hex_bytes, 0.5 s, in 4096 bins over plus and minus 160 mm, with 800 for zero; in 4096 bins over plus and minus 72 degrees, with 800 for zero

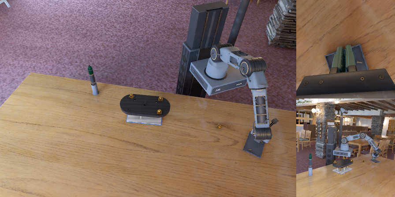R 669 1059 698, 41 79 45, 74 0 -68, 6. Base. Camera 1088, 1 73 68, 100 -1 0

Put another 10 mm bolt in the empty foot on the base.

6876EB4F5752814A65FFF800800800
